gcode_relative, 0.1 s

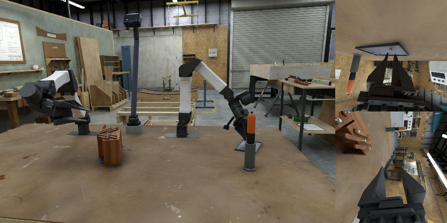R 500 -26 221, 3 97 -25, -13 26 96, 40. L 153 634 28, 59 38 -71, -52 85 2, 16. Camera 1331 450 419, -96 -17 -21, -17 99 -3

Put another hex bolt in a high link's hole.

G4 P0
